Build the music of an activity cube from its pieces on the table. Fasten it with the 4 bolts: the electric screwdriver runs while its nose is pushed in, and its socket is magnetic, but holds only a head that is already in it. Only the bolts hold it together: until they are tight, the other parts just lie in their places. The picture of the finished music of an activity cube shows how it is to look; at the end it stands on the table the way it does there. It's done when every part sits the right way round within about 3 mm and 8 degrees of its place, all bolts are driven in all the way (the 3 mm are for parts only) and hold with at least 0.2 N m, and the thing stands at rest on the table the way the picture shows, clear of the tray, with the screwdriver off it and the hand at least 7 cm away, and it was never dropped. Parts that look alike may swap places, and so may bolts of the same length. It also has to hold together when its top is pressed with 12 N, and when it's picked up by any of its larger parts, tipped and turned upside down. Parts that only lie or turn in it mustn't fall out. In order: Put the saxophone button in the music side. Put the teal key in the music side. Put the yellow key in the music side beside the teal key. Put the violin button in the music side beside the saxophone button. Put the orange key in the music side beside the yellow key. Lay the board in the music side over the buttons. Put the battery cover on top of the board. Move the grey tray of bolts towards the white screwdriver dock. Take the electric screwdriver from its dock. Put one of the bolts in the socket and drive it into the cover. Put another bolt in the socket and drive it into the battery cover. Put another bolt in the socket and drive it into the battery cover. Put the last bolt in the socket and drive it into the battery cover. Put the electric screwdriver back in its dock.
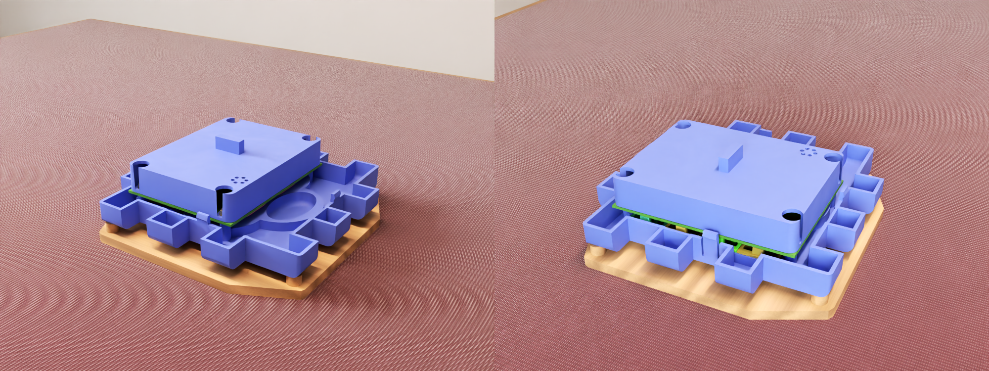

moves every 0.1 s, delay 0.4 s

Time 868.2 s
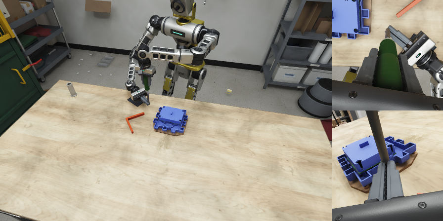C545 R472723489566513426425500434002e440697600 L472682490501600501407500536030e543636492

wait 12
R500500500500500499514
R500500499500499499512
R500500498
R500500499
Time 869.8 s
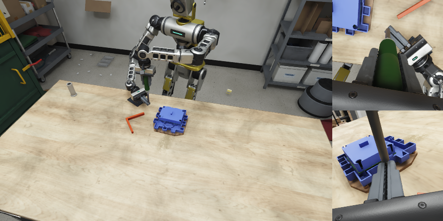C545 R472723489566513426425500434003e440697600 L472683490501600501405500531030e543636492

hold
hold
hold
hold
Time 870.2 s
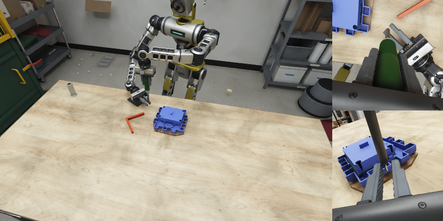C545 R472723489566513426426500433015e441696599 L472683490501600501405500531030e543636492

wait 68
R499500501 L500498500
R498499503 L500494500
R495499507500500501500 L500489499
R491498512500499503500 L503484499
R488498515500498508500 L508483500
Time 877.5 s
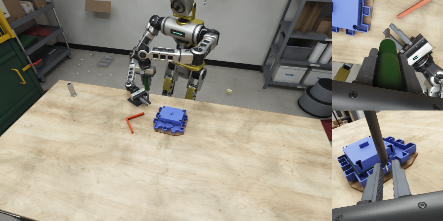C545 R472723489566513426426500433015e441696599 L472683490501600501405500531030e543636492

R487498516499497515500 L515485500
R487499515499496521500 L520491499
R488501514500494525500 L522498498e522497492
R489503513500493527500 L524503497
